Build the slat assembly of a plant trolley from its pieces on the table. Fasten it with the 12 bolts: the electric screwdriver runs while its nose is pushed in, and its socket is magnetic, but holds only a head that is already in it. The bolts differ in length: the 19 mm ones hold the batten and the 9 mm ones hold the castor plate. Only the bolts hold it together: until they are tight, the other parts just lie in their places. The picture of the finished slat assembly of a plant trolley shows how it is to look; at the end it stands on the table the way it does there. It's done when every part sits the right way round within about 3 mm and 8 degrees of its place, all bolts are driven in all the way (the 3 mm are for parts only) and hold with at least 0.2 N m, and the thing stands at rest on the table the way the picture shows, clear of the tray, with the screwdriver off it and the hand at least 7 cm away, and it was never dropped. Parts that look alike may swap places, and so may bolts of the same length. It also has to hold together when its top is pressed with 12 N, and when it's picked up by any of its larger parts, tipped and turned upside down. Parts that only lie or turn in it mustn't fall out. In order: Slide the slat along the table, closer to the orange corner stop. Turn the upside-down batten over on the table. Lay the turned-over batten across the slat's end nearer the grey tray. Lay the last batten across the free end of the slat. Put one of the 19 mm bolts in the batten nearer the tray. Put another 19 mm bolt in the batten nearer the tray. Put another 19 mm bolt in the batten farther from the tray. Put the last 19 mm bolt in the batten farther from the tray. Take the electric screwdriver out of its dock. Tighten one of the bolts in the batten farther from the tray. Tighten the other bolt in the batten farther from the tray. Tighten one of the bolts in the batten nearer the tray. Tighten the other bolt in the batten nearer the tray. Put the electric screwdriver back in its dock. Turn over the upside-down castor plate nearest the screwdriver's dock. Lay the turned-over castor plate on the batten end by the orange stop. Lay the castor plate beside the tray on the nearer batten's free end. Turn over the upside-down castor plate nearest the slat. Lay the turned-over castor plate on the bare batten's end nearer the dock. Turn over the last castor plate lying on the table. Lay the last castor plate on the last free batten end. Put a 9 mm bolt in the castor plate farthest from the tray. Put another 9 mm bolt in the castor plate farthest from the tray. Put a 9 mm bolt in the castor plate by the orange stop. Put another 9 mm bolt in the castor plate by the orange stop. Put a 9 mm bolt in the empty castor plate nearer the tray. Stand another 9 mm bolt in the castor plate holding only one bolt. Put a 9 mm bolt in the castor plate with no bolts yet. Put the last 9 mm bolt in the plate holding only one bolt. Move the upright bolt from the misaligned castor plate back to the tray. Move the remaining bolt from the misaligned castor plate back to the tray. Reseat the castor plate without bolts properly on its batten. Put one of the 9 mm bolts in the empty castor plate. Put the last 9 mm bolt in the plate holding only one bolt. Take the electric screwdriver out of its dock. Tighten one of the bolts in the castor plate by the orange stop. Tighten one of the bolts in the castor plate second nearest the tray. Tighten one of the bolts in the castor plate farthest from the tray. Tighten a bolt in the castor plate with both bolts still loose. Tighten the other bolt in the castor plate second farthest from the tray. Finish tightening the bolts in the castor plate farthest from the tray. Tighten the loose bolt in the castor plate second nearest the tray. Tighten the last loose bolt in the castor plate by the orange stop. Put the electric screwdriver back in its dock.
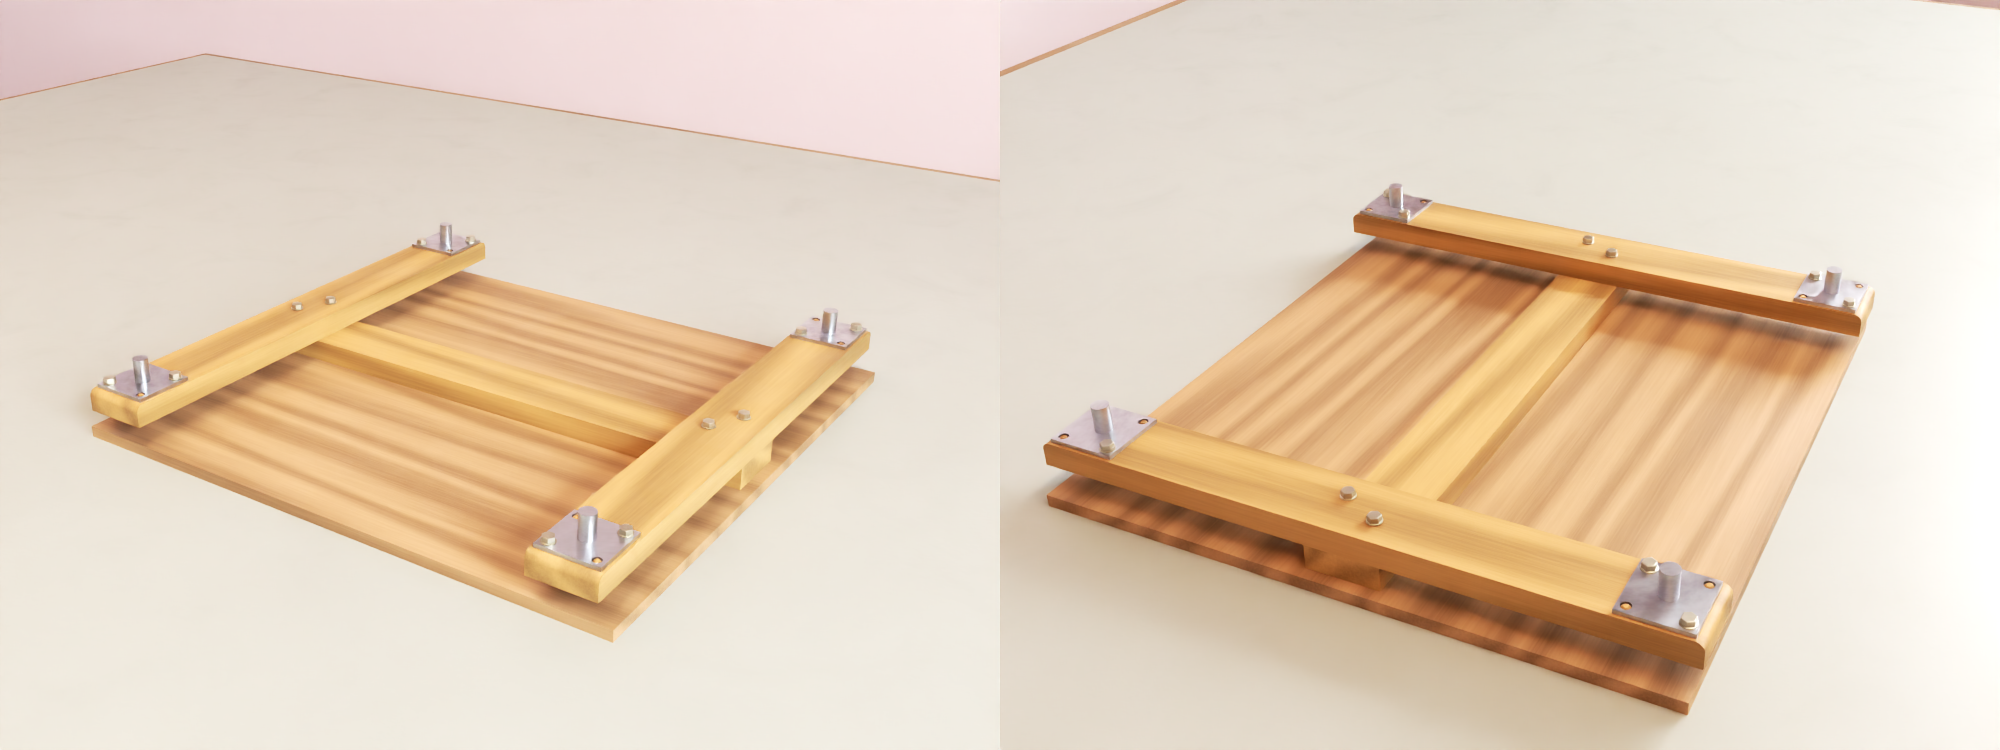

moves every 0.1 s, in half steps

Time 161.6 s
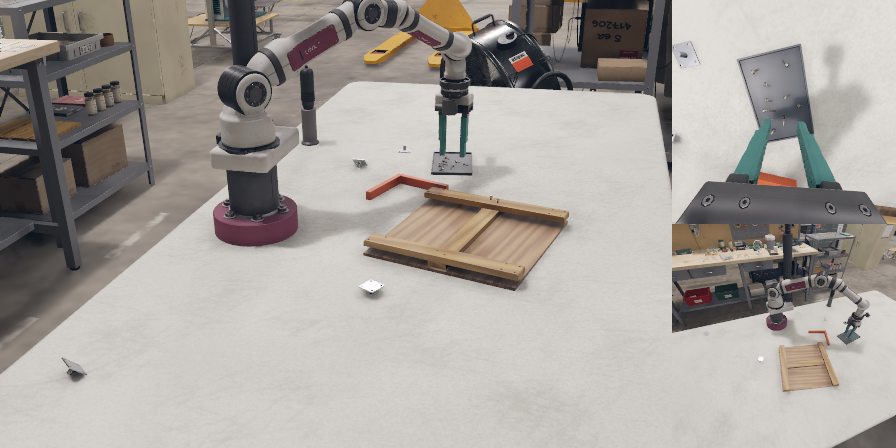C524 R563653687500600500590500457038

hold
R500500500
hold
hold
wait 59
R500500500500500500495
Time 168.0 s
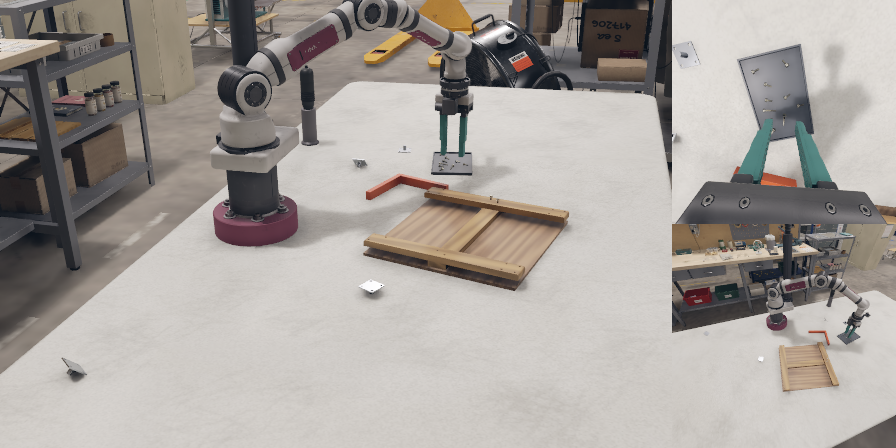C524 R563653687500600500590500457033

R500504500
R500506500500500500488
R500512500
R500516500500498500494
R500518500
